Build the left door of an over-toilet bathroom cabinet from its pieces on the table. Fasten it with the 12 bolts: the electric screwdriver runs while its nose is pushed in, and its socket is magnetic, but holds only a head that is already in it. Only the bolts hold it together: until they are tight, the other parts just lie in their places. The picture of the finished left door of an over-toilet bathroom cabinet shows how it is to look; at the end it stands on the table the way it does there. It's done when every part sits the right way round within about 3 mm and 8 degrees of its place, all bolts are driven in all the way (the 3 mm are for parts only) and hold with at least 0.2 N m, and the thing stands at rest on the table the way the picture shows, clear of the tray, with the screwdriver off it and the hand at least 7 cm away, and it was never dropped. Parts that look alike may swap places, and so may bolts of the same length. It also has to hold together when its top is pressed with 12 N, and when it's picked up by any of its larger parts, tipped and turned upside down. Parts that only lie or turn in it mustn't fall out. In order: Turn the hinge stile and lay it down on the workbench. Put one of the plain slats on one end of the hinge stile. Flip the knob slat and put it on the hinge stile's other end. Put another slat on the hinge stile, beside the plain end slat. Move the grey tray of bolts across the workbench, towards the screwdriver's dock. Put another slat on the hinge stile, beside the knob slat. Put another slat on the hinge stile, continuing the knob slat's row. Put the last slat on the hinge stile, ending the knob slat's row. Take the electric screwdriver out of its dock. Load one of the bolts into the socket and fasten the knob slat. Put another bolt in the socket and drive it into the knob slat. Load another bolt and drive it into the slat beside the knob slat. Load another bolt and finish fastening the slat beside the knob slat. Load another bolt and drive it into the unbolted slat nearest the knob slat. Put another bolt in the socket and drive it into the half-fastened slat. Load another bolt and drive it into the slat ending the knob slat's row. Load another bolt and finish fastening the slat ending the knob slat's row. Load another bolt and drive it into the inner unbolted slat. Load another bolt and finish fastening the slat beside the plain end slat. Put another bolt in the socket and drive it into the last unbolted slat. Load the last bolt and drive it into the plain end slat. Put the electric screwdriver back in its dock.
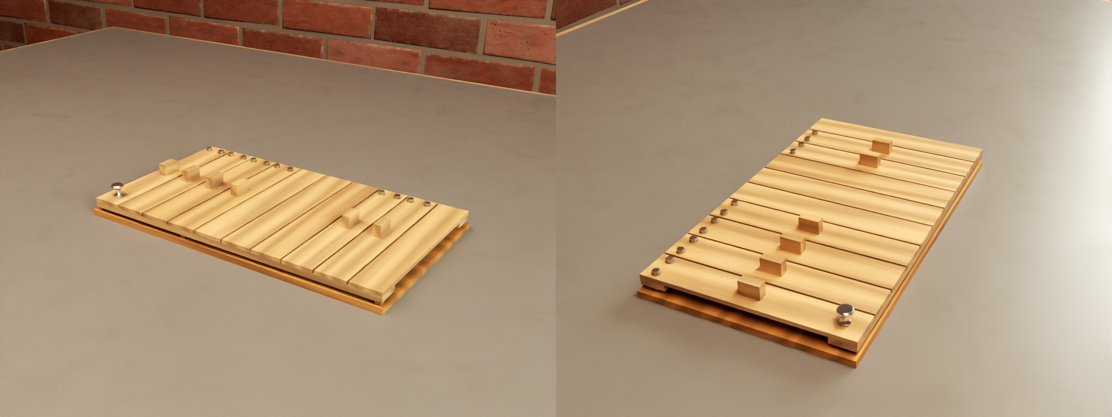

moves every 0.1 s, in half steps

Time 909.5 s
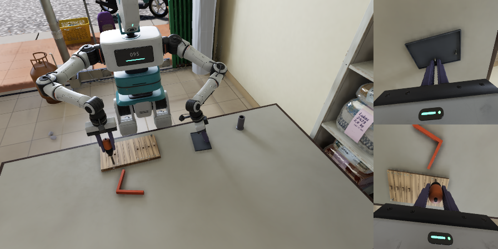C542 R399715447501600499404501471037e335647487 L523747494531595502491501600010e540670556

L500500500500500500503
L500498500500500500495
hold
L500500500
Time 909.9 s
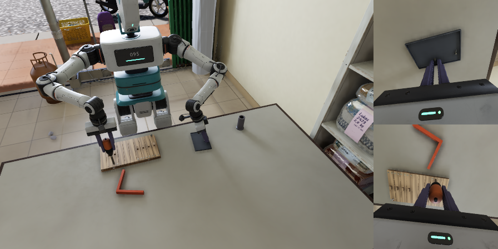C542 R399715447501600499404501471037e335647487 L523747494531595502491501600005e540670556

hold
hold
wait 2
L497500501500500506500
L494502500499500513500
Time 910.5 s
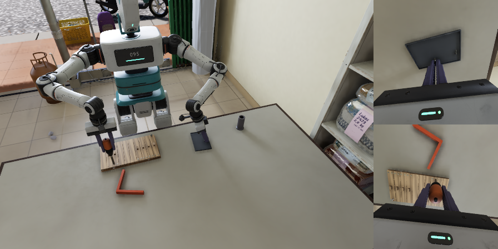C542 R399715447501600499404501471037e335647487 L523747494530595502491500600005e541670556

L492502499498500521500
L489502500498500527500
L491502501497500523500
L493502501498500516500
